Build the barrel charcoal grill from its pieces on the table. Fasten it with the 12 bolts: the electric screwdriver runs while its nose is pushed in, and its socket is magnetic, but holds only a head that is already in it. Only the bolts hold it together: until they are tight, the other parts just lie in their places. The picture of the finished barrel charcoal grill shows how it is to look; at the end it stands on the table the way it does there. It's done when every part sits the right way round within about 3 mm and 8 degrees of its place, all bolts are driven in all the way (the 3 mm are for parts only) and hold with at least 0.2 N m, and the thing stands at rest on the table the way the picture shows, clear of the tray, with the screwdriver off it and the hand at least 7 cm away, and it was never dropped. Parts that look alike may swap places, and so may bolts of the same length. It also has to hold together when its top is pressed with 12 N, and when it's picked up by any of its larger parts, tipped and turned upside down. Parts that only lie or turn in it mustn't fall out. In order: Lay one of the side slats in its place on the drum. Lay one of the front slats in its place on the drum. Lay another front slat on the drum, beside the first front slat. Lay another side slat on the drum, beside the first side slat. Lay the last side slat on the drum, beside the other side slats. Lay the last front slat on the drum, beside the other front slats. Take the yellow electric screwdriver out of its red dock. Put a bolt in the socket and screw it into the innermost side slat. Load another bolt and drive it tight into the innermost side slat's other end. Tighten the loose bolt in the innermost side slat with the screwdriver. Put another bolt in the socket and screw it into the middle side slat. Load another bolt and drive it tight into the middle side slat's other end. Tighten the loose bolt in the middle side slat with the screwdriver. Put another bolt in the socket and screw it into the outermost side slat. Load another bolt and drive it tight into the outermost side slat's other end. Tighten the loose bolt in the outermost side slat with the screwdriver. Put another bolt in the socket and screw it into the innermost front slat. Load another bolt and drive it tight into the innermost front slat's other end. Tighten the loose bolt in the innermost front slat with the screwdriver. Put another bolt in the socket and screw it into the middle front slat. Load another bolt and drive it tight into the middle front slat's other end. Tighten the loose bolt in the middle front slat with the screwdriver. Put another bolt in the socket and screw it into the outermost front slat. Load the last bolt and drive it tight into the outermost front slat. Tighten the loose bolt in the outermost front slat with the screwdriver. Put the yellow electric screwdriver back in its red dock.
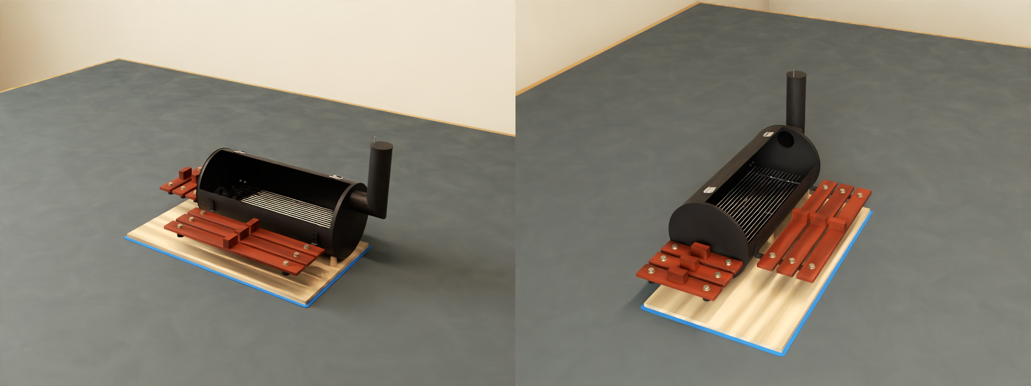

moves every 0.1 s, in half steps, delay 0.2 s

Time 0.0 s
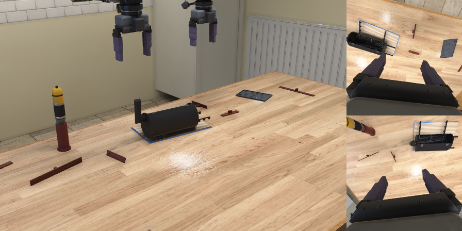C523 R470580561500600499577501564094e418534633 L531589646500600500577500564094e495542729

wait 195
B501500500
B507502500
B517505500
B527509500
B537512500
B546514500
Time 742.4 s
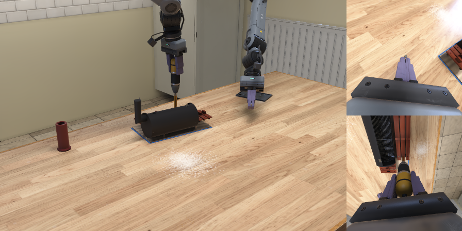C523 R503613629511599508436500577036e443505587 L577649622488569428402501517002e599546724

R500496504
R503498503
R506496500
R505496498
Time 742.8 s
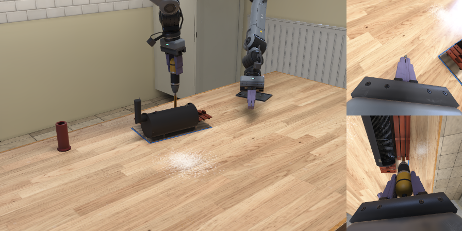C523 R503613629511599507436501577036e443506587 L577649622488569428402501517002e599546724

R502498494
R498498495
R495498496
R496498500
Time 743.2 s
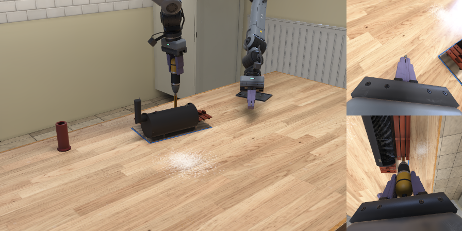C523 R503613629510599508436500577036e443505587 L577649622488569428402501517002e599546724

R497498503
R500496504
R501496503499500502500
R504498500
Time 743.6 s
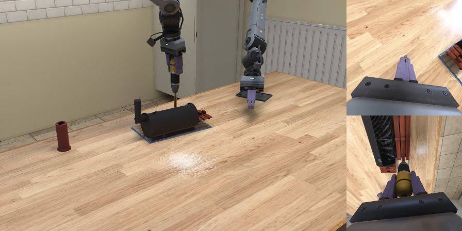C523 R503613629511599507436501577036e443506587 L577649622488569428402501517002e599546724

R503496497
R501496496
R499496497500490500500
R498496499500480500500
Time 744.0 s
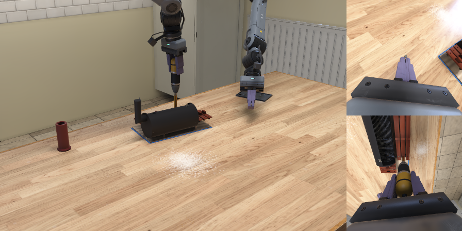C523 R503613629510599508435500576036e444506587 L577649622488569428402501517002e599546724

R497496501500476500500
R497496501500474500500
R498496499500472500500
R498496499500472500500
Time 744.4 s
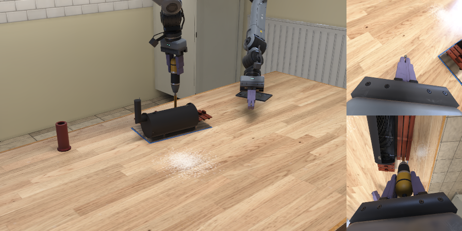C523 R503613629509599509424501565036e444505587 L577649622488569428402501517002e599546724

R498496499500474500500
R499496502500474500500e515492495
R500496500500474500500
R500496500500474500500
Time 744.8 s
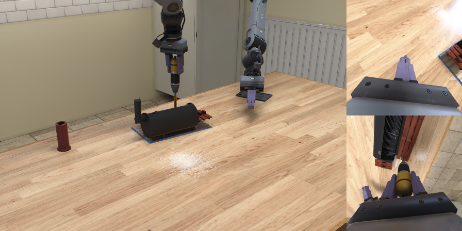C523 R502613629507599511411501545036e446504586 L577649622488569428402501517002e599547724

R498496499500474500500
R498496499500474500500
R498496499500474500500
R500496500500474500500
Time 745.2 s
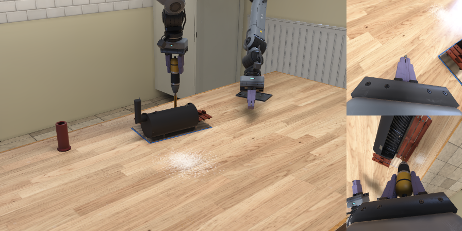C523 R502613629504599512404501529036e449503585 L577649622488569428402501517002e599547724

R500496500500474500500
R500498500500474500500
R500498500500474500500
R498498499500474500500
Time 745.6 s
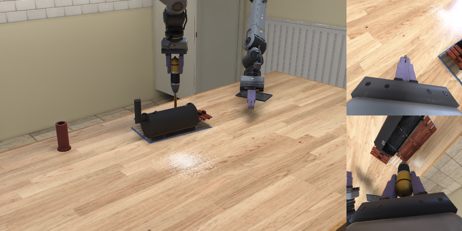C523 R502613629501599513400501506036e451503585 L577649622488569428402501517002e599546724

R498498499500474500500e514492497
R498498499500474500500
R500498500500474500500
R500498500500474500500
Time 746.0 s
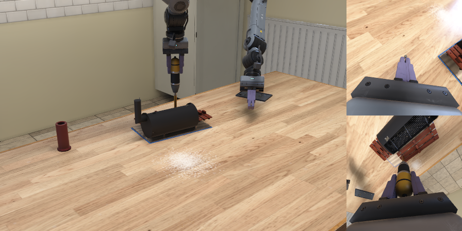C523 R502613629499599513401501488036e454502584 L577649622488569428402501517002e599546724

R498498499500474500500
R498498499500474500500
R500498500500474500500
R501498498500474500500
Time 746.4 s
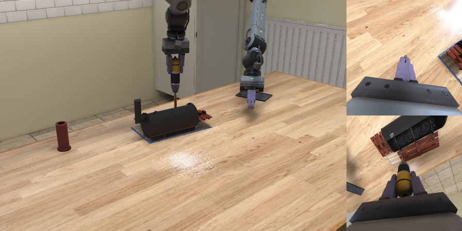C523 R502613629496599512406501466036e456502584 L577649622488569428402501517002e599546724

R501498498500482500500
hold
R500498500
hold
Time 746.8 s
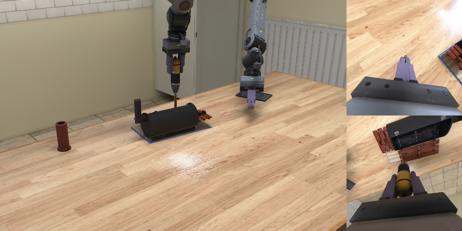C523 R502613628495599512410500456036e458501584 L577649622488569428402501517002e599546724

hold
hold
hold
hold
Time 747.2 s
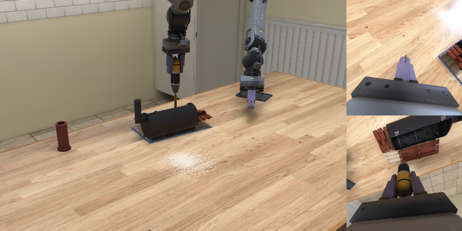C523 R502613628495599512410501457036e458501584 L577649622488569428402501517002e599546724

hold
hold
hold
R500500500
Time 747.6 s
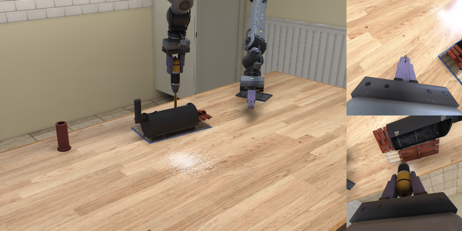C523 R502613628495599512410501457036e458501584 L577649622488569428402501517002e599546724

R500502500
R500504500
hold
R500506500
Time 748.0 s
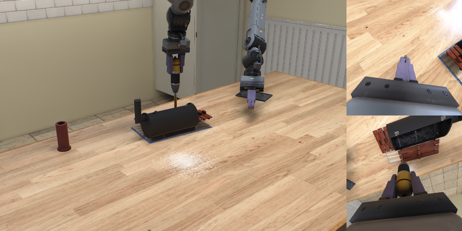C523 R502613628495599512410501457036e458501584 L577649622488569428402501517002e599546724

hold
hold
hold
R500504500
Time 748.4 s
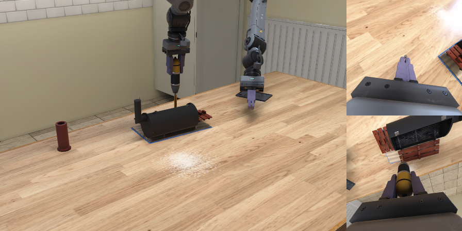C523 R502613628495599512410501457036e458502584 L577649622488569428402501517002e599546724

hold
hold
R500504500
R500506500
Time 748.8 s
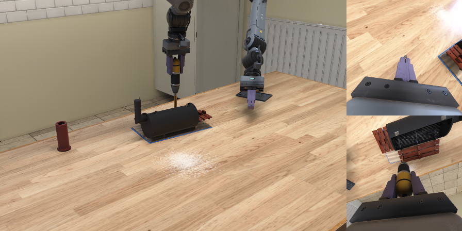C523 R502613628495599512410501457036e458502584 L577649622488569428402501517002e599546724

hold
hold
hold
hold
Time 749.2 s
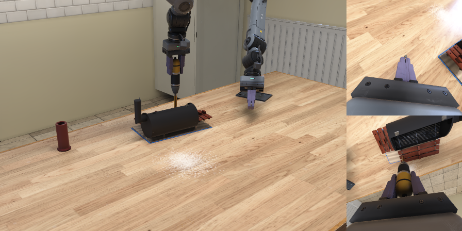C523 R502614628495599512410501457036e458502584 L577649622488569428402501517002e599546724

hold
hold
hold
R500506500
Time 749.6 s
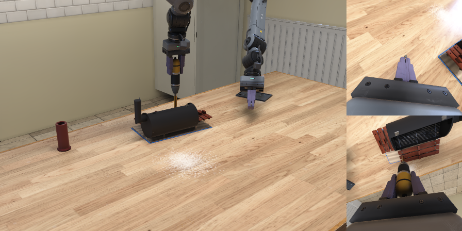C523 R502614628495599512410501457036e458502584 L577649622488569428402501517002e599546724

hold
hold
hold
hold
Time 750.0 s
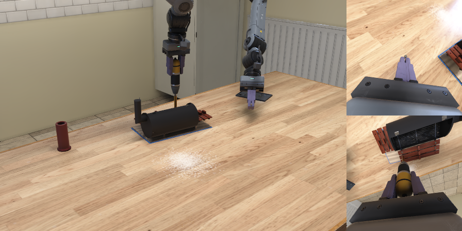C523 R502614628495599512410501456036e458502584 L577649622488569428402501517002e599546724

hold
hold
hold
hold
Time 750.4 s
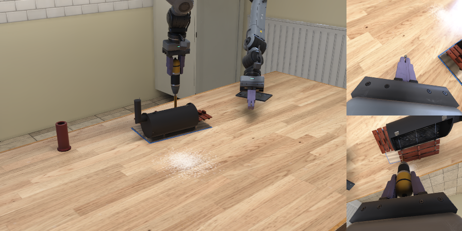C523 R502614628495599512410501456036e458502584 L577649622488569428402501517002e599546724

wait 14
R500502500
R500498500
R500496500
R500494500e503494497
R500490500
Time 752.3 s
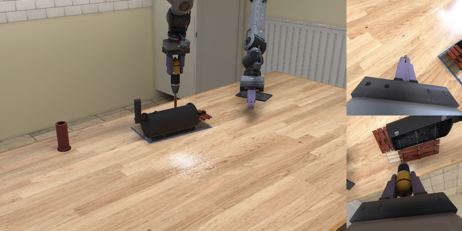C523 R502613628495599512410501457036e458502584 L577649622488569428402501517002e599546724

R502480501
R509462499502502501500
R522452498504504501500
R553454495509512504500
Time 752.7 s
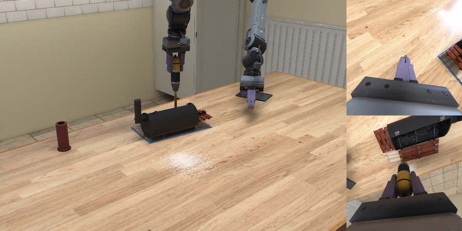C523 R503609629495599512410501457036e458499583 L577649622488569428402501517002e600547724

R584466494515520506500
R600476492517526507500
R601482490513528505500e566498507
R601484490510530502500
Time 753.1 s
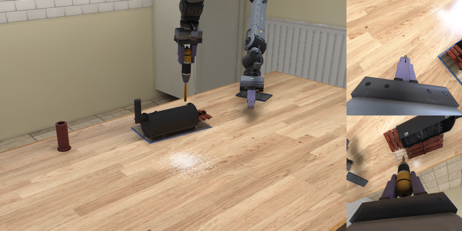C523 R522601627493597524404500473036e468497583 L578649622488569428402501517002e600547724

R603482489507530498500
R601480488503530499500
R601476488498530499500
R601472488494530500500
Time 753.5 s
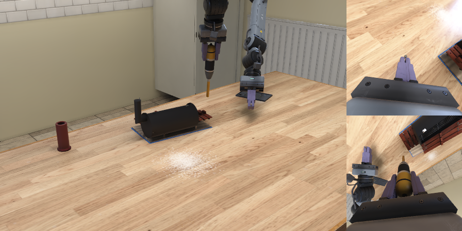C523 R541598625498596529400501493036e481497586 L577649622488569428402501517002e600547724

R600468486489530500500
R599470483485528500500e574480529
R596476484482526502500
R583500485484520502500
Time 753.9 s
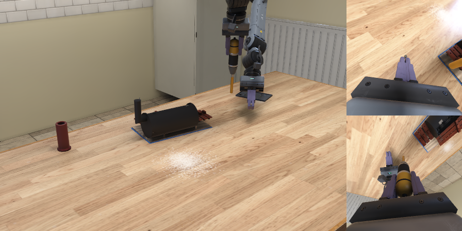C523 R563592623504598522401501515036e497495591 L577649622488569428402501517002e599546724

R562524490488514502500
R532532495493508502500
R510528497
R500520496
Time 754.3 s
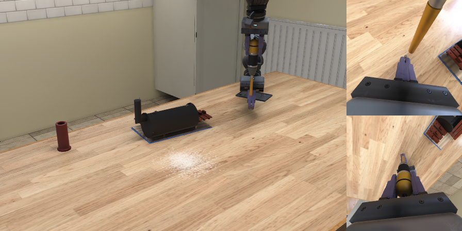C523 R577595621504599512404500527036e510496600 L577649622488569428402501517002e599546724

R498512499
hold
hold
hold
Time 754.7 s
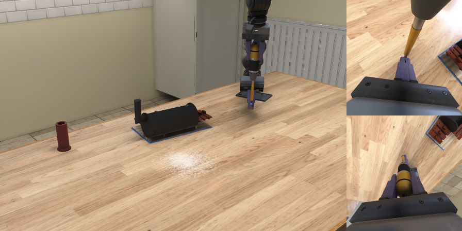C523 R577598621504599512404501527036e510498601 L577649622488569428402501517002e599546724

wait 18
R501498498
R499504497
R498508499
R500510500
R502508501 L502498501
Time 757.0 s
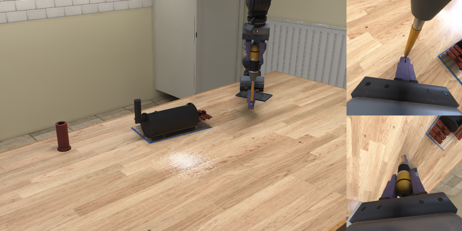C523 R577599621504599512404501527036e510499601 L577649622488569428402501517002e599546724

R500504500
R498502499
R499502497
R501502498
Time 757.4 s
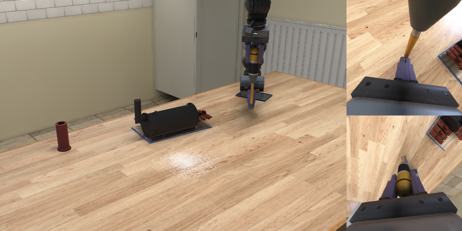C523 R577601621504599512404501526036e510500601 L578649623488569428402501517002e599546724

hold
R502500501
hold
R501500503
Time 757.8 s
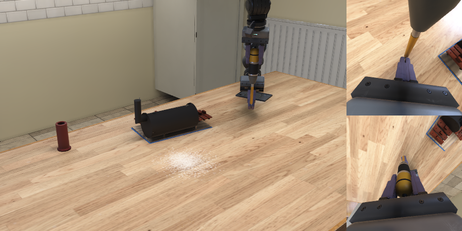C523 R577602621504599512404501527036e511500602 L578649623488569429402501517002e599546724

R497500501
R496500500
R497500497
R500500496 L501498498
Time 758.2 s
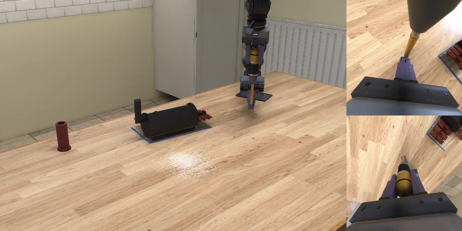C523 R577602621504599512404501527036e510500601 L577649623488569429402501517002e599546724

R503500497
R504500500
hold
hold
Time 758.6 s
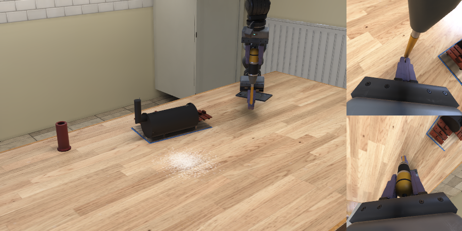C523 R577602620504599512404501527036e511500602 L577649622488569429402501517002e599546724

hold
hold
hold
hold
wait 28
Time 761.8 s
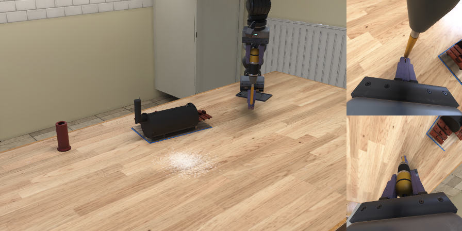C523 R577602621504599512404500527036e511500602 L577649622488569429402501517002e599546724

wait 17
R503498499
R501496498
R500496500
R497496501
R499498502
R500500500
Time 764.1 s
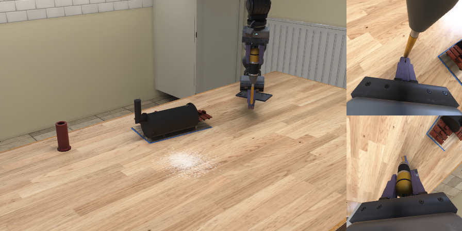C523 R577601621504599512404501527036e510500601 L577649622488569428402501517002e599546724

hold
R501500498
R503502499
hold
R501500503
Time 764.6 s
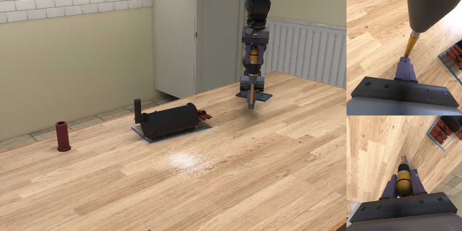C523 R577602621504599512404501527036e511500602 L577649622488569429402501517002e599546724

hold
R497500501
R496498499
R497498497
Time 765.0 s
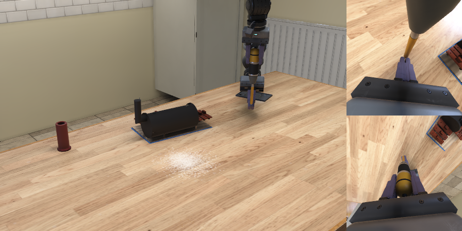C523 R577602621504599512404501527036e511500602 L577649622488569429402501517002e599546724

R500500496
R503500497
R504500500
hold
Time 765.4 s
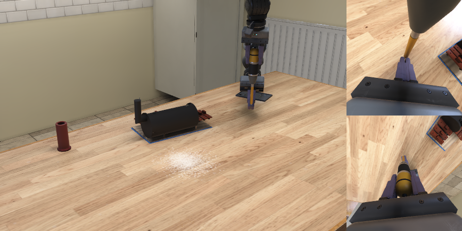C523 R577602620504599513404501527036e510500601 L577649622488569429402501517002e599546724

hold
hold
hold
hold
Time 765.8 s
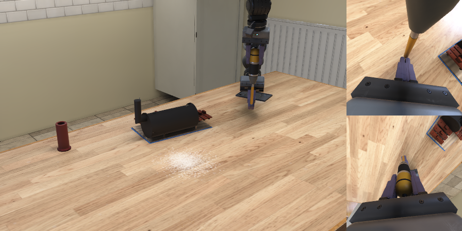C523 R577602621504599512404500527036e511500602 L577649622488569429402501517002e599546724

hold
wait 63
R500500500500508500500
R500500500500518500500
R500500500500524500500
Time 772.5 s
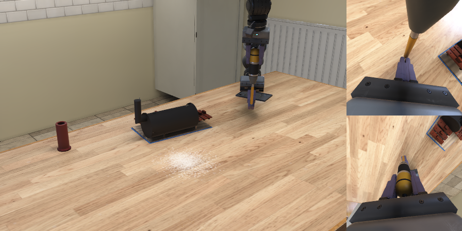C523 R577602621504599512404500529036e511501602 L577649622488569429402501517002e599546724

R500500500500526500500
R501500498500524500500
R501500498500524500500
R500500500500526500500
